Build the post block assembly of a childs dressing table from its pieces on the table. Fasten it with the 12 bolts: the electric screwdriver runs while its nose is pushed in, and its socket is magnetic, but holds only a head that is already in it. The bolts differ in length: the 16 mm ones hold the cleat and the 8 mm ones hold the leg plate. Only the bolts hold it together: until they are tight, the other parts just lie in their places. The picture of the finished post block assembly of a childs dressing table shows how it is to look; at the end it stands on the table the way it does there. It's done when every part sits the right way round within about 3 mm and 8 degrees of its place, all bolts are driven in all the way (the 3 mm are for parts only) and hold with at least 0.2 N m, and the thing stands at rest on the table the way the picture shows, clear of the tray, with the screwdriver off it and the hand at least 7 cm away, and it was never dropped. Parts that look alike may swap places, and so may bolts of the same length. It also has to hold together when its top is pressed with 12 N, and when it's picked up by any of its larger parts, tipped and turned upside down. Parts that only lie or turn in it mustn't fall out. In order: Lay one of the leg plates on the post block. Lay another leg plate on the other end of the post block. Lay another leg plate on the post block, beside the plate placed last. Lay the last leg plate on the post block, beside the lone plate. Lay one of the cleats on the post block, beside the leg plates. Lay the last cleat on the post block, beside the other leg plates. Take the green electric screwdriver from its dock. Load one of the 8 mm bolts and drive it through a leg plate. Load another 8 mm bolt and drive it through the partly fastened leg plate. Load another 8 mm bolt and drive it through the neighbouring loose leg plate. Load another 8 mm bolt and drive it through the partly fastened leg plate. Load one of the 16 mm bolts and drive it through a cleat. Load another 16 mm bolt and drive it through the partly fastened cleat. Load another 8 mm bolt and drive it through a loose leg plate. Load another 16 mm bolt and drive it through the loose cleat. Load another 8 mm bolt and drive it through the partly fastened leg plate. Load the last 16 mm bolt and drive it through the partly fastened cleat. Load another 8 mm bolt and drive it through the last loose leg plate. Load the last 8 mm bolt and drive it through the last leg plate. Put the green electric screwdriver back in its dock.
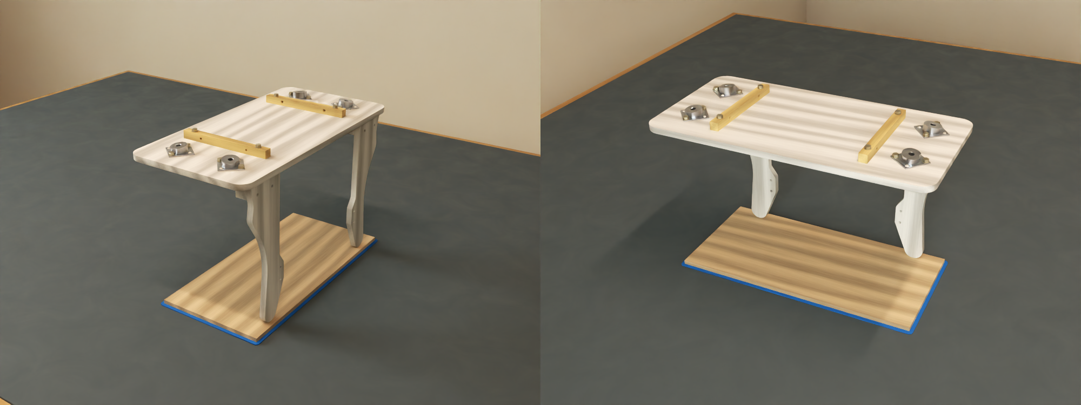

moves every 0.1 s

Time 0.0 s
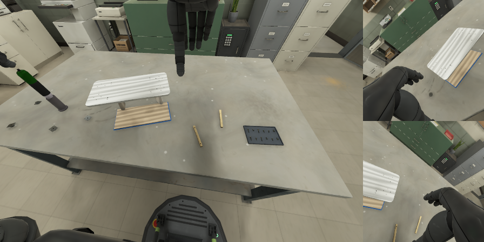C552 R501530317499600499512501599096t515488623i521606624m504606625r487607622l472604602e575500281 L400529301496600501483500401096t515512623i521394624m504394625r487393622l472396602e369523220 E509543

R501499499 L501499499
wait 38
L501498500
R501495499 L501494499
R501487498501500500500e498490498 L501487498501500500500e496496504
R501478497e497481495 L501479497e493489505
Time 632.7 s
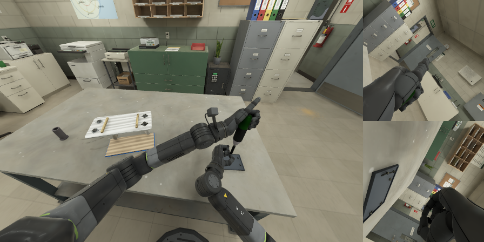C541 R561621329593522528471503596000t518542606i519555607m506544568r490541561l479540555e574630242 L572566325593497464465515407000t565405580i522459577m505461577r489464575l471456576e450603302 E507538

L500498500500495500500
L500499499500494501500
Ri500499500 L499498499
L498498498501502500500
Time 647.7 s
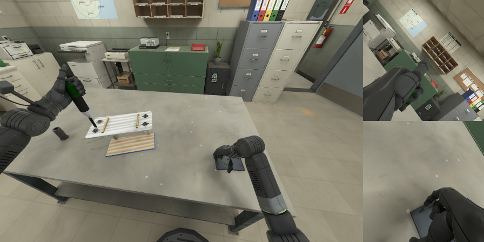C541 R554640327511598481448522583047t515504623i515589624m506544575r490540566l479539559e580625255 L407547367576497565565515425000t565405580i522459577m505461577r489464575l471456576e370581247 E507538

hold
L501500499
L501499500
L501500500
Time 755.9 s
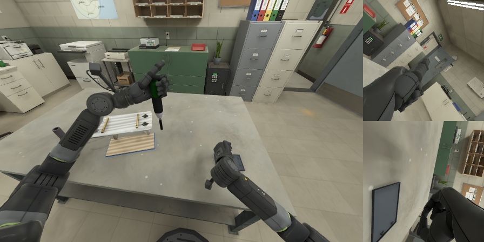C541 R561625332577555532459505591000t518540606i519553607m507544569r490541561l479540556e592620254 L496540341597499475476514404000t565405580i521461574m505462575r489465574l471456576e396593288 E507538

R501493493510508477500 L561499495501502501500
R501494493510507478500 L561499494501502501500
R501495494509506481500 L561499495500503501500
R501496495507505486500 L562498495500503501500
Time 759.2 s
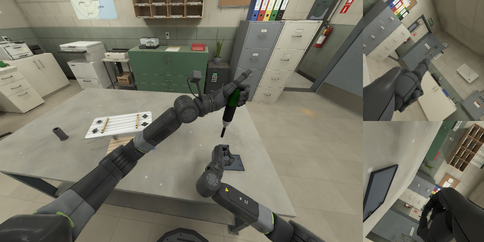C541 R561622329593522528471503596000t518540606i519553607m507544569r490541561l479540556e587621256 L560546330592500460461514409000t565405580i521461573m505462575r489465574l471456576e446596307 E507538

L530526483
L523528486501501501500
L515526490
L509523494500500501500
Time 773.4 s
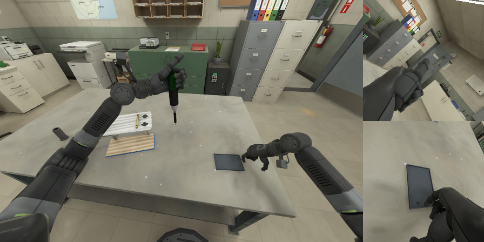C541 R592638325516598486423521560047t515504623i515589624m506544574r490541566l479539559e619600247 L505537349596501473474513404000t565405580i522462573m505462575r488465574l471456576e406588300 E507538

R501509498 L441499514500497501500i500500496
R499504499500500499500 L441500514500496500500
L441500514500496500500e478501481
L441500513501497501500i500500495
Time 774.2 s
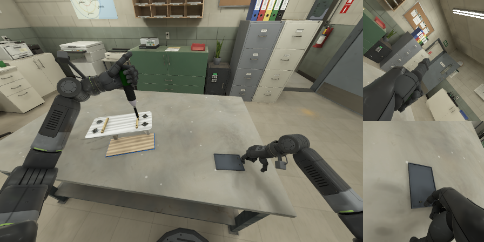C541 R592640325517598486423522560047t515504623i515589624m506544574r490541566l479539559e619600247 L459537361599500483483514402000t565405580i522463572m505462575r488465573l471456576e391589286 E507538

L442499514500496501500e489492493
L442499514501496501500
L443498513501497501500
L444499513500497501500
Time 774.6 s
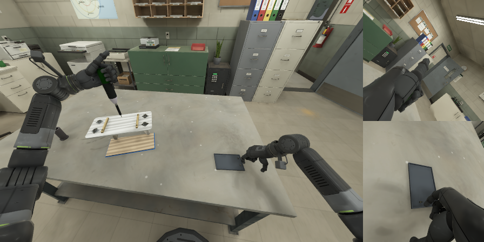C541 R592640325517598486423522560047t515504623i515589624m506544574r490541566l479539559e619600247 L436538367599500488488514402000t565405580i522463572m505462575r488465573l471456576e388586285 E507538

L446499512500497501500
L449500510500497501500
L459503508500497501500e496486504
L473507506
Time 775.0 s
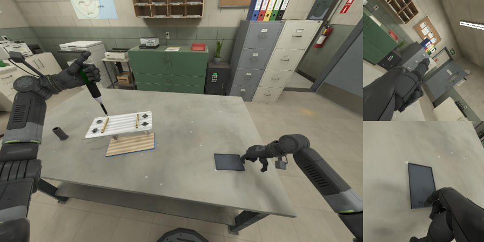C541 R592640325517598486423522560047t515504623i515589624m506544574r490541566l479539559e619600247 L418539372600500492492513401000t565405580i522463572m505462575r488465573l471456576e387581286 E507538

L486509503
L495507500
L500504499
hold
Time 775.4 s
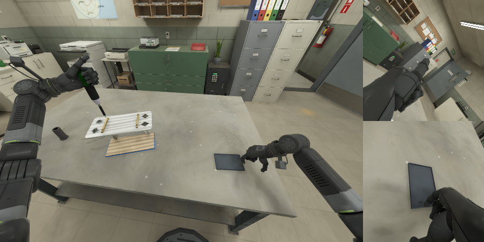C541 R592640325517598486423522560047t515504623i515589624m506544574r490541566l479539559e619600247 L415542373600500493493513401000t565405580i522463572m505462575r488465573l471456576e387580286 E507538

hold
hold
hold
hold
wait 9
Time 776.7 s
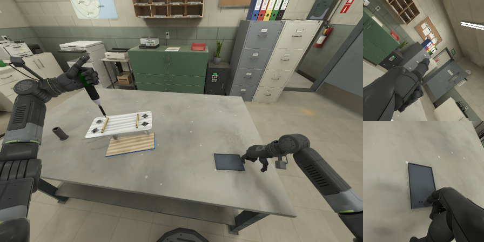C541 R592640325517598486423522560047t515504623i515589624m506544574r490541566l479539559e619600247 L415542373600500493493513401000t565405580i522463572m505462575r488465573l471456576e387580286 E507538

L502499498
L503501497
L503502496
L502501497
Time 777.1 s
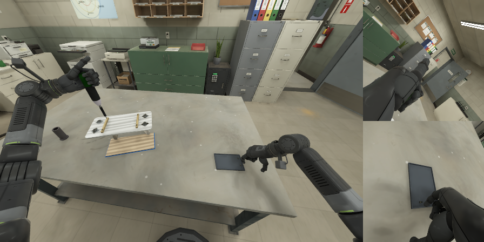C541 R592640325517598486423522560047t515504623i515589624m506544574r490541566l479539559e619600247 L416543372600500493493513401000t565405580i522463572m505462575r488465573l471456576e387581286 E507538

L502500498
L501499499
L501499499
L500499500
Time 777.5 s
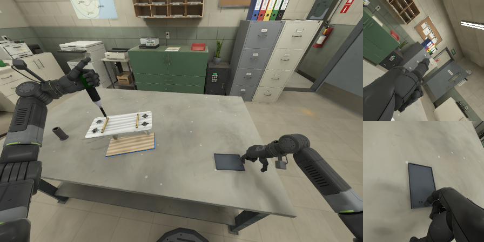C541 R592640325517598486423522560047t515504623i515589624m506544574r490541566l479539559e619600247 L416544372600500493493513401000t565405580i522463572m505462575r488465573l471456576e387582286 E507538

hold
L501499500
L501499499
L501499499
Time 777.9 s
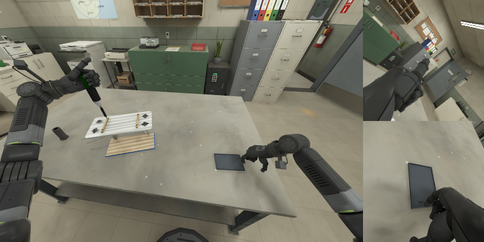C541 R592640325517598486423522560047t515504623i515589624m506544574r490541566l479539559e619600247 L415545373600500493493513401000t565405580i522463572m505462575r488465573l471456576e387582286 E507538

L501499499
L501499498
hold
L502499497
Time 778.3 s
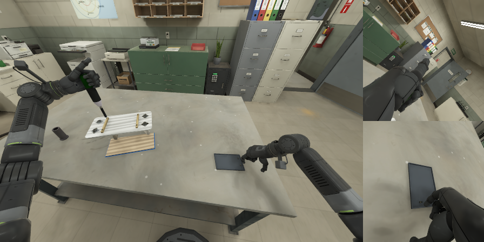C541 R592640325517598486423522560047t515504623i515589624m506544574r490541566l479539559e619600247 L415545373600500493493513401000t565405580i522463572m505462575r488465573l471456576e387582286 E507538

hold
L501501498
L501503499m501499494
L501505499
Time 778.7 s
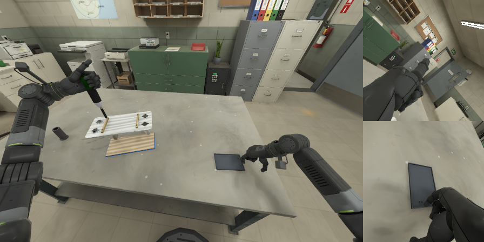C541 R592640325517598486423522560047t515504623i515589624m506544574r490541566l479539559e619600247 L416547373600500493493513401000t565405580i522463572m505462575r488465573l471456576e387583286 E507538

L501504499
L501498499
L501497499
hold
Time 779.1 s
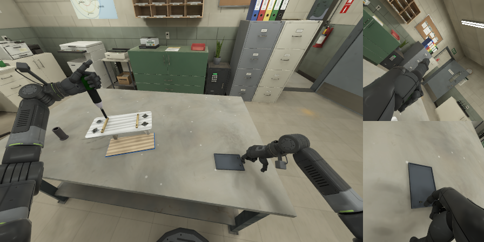C541 R592640325517598486423522560047t515504623i515589624m506544574r490541566l479539559e619600247 L416547373600501493492513401000t565405580i522463571m505462574r489466573l471456576e387583286 E507538

hold
Lr500499495
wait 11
L501498498
L502501498
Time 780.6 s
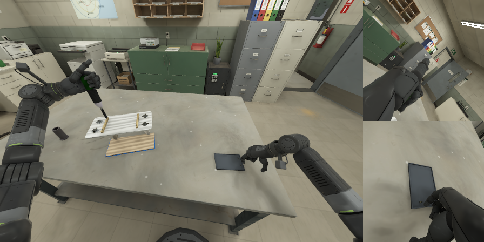C541 R592640325517598486423522560047t515504623i515589624m506544574r490541566l479539559e619600247 L416547373600500493493513401000t565405580i522463571m505462574r489466573l471456576e387583285 E507538

L502504498
L503506499
L503506500
hold
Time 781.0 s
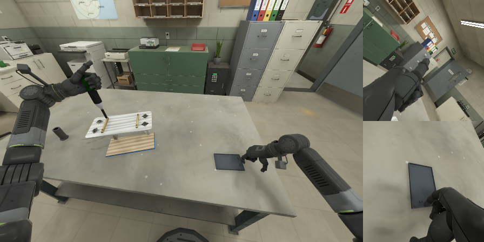C541 R592640326517598486423522560047t515504623i515589624m506544574r490541566l479539559e619600248 L416548373600502493493514401000t565405580i522463571m505462574r489466573l471456576e387583286 E507538

L502504500
L502504500
L502505500
hold
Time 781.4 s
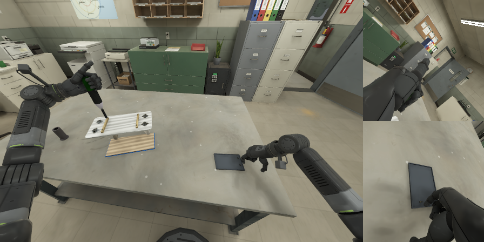C541 R592640326517598486423522560047t515504623i515589624m506544574r490541566l479539559e619600248 L416548372600503493492515401000t565405580i522463571m505462574r489466573l471456576e387584286 E507538

L502504500
hold
hold
hold
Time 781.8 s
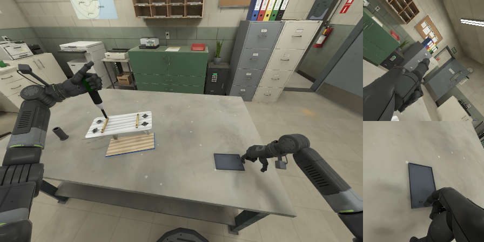C541 R592640326517598486423522560047t515504623i515589624m506544574r490541566l479539559e619600248 L417548372600503493492515401000t565405580i522463571m505462574r489466573l471456576e387584285 E507538

hold
hold
Le514514507
R500501500 L501505501
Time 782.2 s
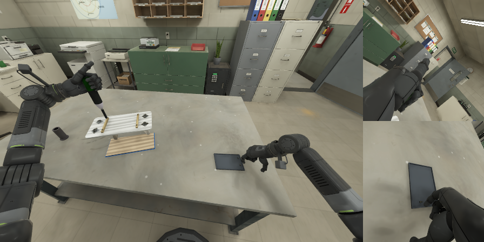C541 R592640326517598486423522560047t515504623i515589624m506544574r490541566l479539559e619600248 L417548372600503493492515401000t565405580i522463571m505462574r489466573l471456576e388585286 E507538

R500504500
R500507500
R500510499
R499509499 L500505500
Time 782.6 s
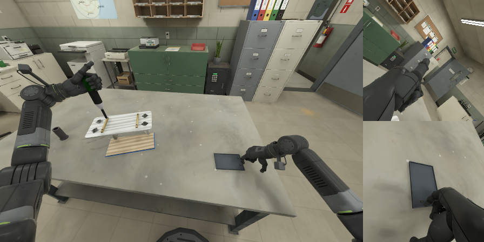C541 R592642326517598486423522560047t515504623i515589624m506544574r490541566l479539559e618601247 L417548372600503493492514401000t565405580i522463571m505462574r489466573l471456576e390586287 E507538

R498506499
R496502499
R495500499 L501505501
R494500499
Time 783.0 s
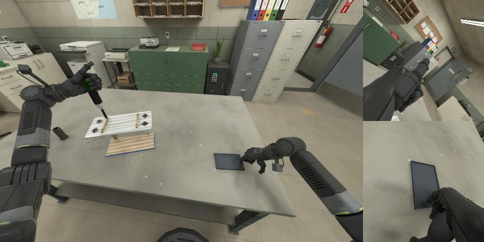C541 R591644325517598486423522560047t515504623i515589624m506544574r490541566l479539559e618602247 L416548372600503493492515401000t565405580i522463571m505462574r489466573l471456576e390586287 E507538

R493500499 L501506501
R493499500
R493499502
R494499503
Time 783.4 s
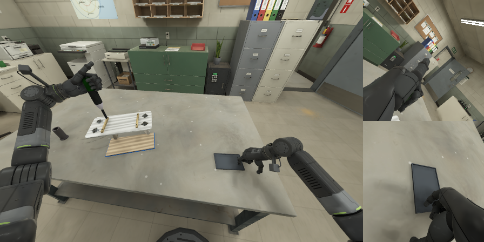C541 R588644325517598486423522560047t515504623i515589624m506544574r490541566l479539559e617603248 L416549372600503493492515401000t565405580i522463571m505462574r489466573l472456576e390586287 E507538

R495499504
R495499505
R496499505
R497500506
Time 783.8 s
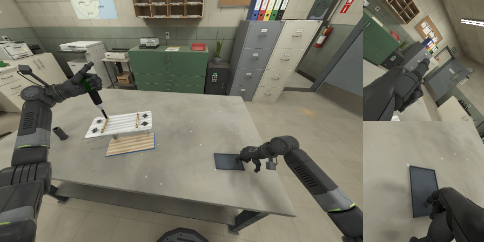C541 R586644327517598486423522560047t515504623i515589624m506544574r490541566l479539559e616603250 L417549372600503493492515401000t565405580i522463571m505462574r489466573l472456576e390586287 E507538

R499500506 L501506501
R499499506
R499499504
R499498502
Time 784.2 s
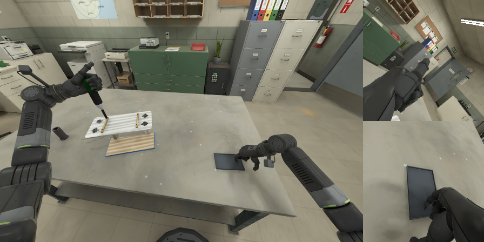C541 R586644329517598486423522560047t515504623i515589624m506544574r490541566l479539559e615603252 L417549372600503493492515401000t565405580i522463571m505462574r489466573l472456576e390586287 E507538

R500497500
R500491499
R500486498500499500500
R499486500501492501500
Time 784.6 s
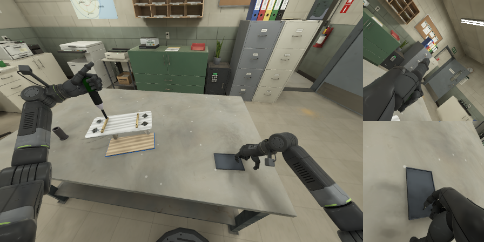C541 R586641329517598486423522560047t515504623i515589624m506544574r490541566l479539559e615602252 L417549372600503493492515401000t565405580i522463571m505462574r489466573l472456576e390586287 E507538

R497490502501484503500t500500499i500498497
R496497504501476504500t500504494i500493489 L501506501
R495502506501471505500t500510486i501489484
R495505506501469505500t501511485i502490488
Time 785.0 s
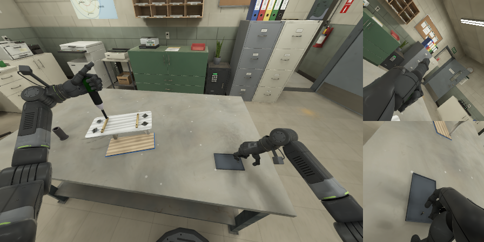C541 R585639331516598491410518540040t515508619i515582616m506544574r490541566l479539559e614601257 L417549372600503493492515401000t565405580i522463571m505462574r489466573l472456576e390587287 E507538

R495505507501468505500t501511490i502490495
R494504507502467505500t501511496i501491499
R494504506502467505500t501510499i501489500
R495505506502467506500t501509500i500495500
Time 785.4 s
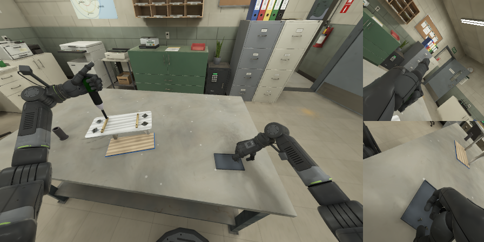C541 R583642336510599500401510492016t517524607i517568608m506544574r490541566l479539559e609599266 L417549372600503493492515401000t565405580i522463571m505462574r489466573l472456576e390587287 E507538

R495505506501467505500t501506500i501495500
R495505507502467505500t500504500
R495504507502467505500t500497498i501495498
R496504506502471505500t501505496i502489495m500500497r500500498l500501498
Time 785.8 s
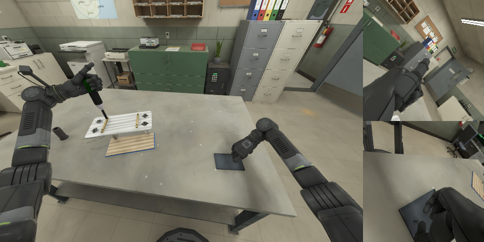C541 R581645340502600505413504450008t517530606i518563608m506544574r490541566l479539559e602595276 L417549372600503493492515401000t565405580i522463571m505462574r489466573l472456576e390587287 E507538

R497503505501475504500t501510495i502485493r500500497l501500497 L501505500
R498502503501484502500t501513495i502486494m500500497r500500497l501501497 L501505500
R499500501500492501500t501512495i502491496m500500497r500500497l501501498
R500500500500498500500t499496503i498510506m500500502r500500502l500500502
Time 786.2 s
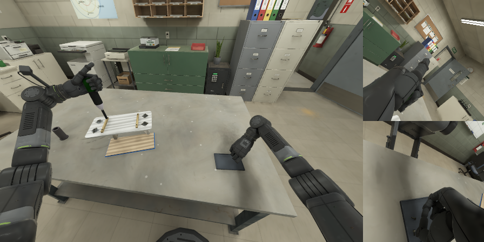C541 R579646343496600506428501431000t518538602i521550603m506544570r490541562l479540556e597592282 L417550372600503493492515401000t565405580i522463571m505462574r489466573l472456576e390587287 E507538

Ri498510505m500500504r500499503l500500502
Rt499495503i498509504m500499503
Rt500498502m500500502r500500502l500500502 L501505500
hold
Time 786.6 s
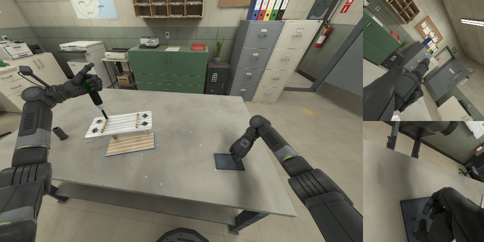C541 R579646343496600506428501431002t517534606i518560608m506543573r490540565l479540558e597592282 L417550372600503493493515401000t565405580i522463572m505462575r489465574l472456576e390587287 E507538

Rl500499501 Li500500495r500500495
hold
hold
L501505501
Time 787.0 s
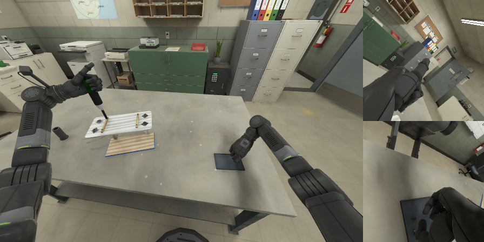C541 R579646343496600506428501431003t517534606i518560608m506543574r490540566l479539560e597592283 L417550372600503493492515401000t565405580i522463571m505462574r489466573l472456576e390587287 E507538

hold
hold
hold
hold
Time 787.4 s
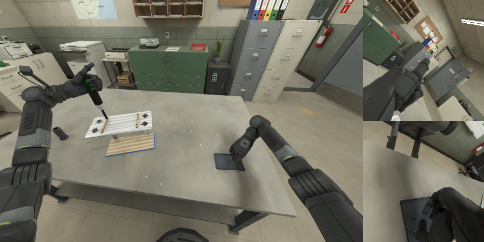C541 R579646343496600506428501431003t517534606i518560608m506543574r490540566l479539560e597592283 L416550372600503493492515401000t565405580i522463571m505462574r489466573l472456576e390587287 E507538

hold
hold
hold
hold
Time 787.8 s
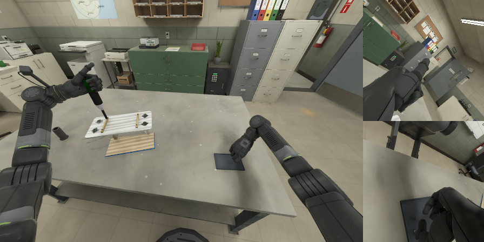C541 R579646343496600506428501431003t517534606i518560608m506543574r490540566l479539560e597592283 L417550372600503493492515401000t565405580i522463571m505462574r489466573l472456576e390587287 E507538

hold
hold
hold
hold
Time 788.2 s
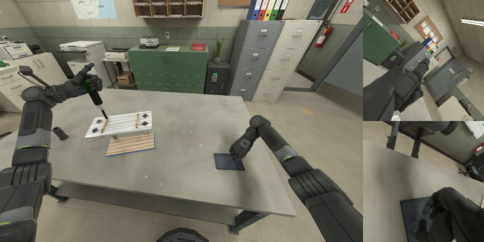C541 R579646343496600506428501431003t517534606i518560608m506543574r490540566l479539560e597592283 L417550372600503493492515401000t565405580i522463571m505462574r489466573l472456576e390587287 E507538

R500499499
R501501498500499500500 L500503500
R503504497500496500500 L499500500
R504508495500494500500 L498497500
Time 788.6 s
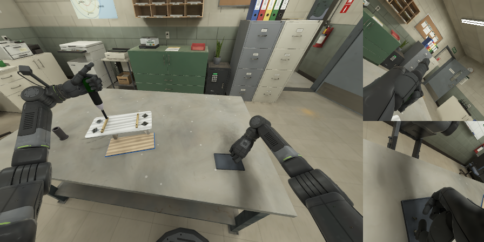C541 R579647342496600505429501429003t517534606i518560608m506543574r490540566l479539560e597592282 L416549372600503493492514401000t565405580i522463571m505462574r489466573l472456576e390586287 E507538

R505511494500493500500 L498496500
R504512494500494500500 L498496500
R502510496 L499495499
R501506498 L500493499
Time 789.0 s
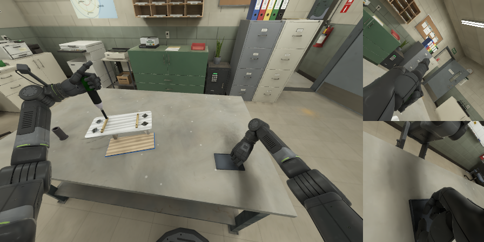C541 R581651341496600505435501424003t517534606i518560608m506543574r490540566l479539560e596593282 L415548372600501493492513401000t565405580i522464571m505463574r489466573l471456576e390586287 E507538

R501504499 L501491498
L501486498
L502482498
L502479498
